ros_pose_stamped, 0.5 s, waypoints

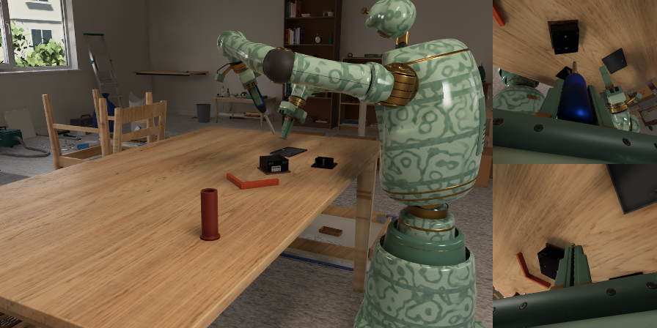R 543 -77 99, 20 42 -89, -41 -79 -46, 2. L 558 140 263, -21 -47 -86, 53 -79 31, 34. Base. Camera -71 1533 427, 42 -87 -25, -90 -43 0
right_pose: {position: {x: 0.5430, y: -0.0773, z: 0.0993}, orientation: {x: -0.944, y: 0.229, z: -0.048, w: 0.233}}
right_gripper: {position: 0.0020}
left_pose: {position: {x: 0.5576, y: 0.1400, z: 0.2627}, orientation: {x: 0.931, y: 0.246, z: -0.169, w: 0.209}}
left_gripper: {position: 0.0344}
base: {forward: 0.0000, left: 0.0000, turn_left: 0.000}

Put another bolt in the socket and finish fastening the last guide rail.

right_pose: {position: {x: 0.5165, y: -0.0314, z: 0.1200}, orientation: {x: -0.919, y: -0.197, z: -0.206, w: 0.271}}
right_gripper: {position: 0.0034}
left_pose: {position: {x: 0.5580, y: 0.1400, z: 0.2636}, orientation: {x: 0.932, y: 0.247, z: -0.168, w: 0.207}}
left_gripper: {position: 0.0001}
base: {forward: 0.0001, left: -0.0005, turn_left: 0.000}
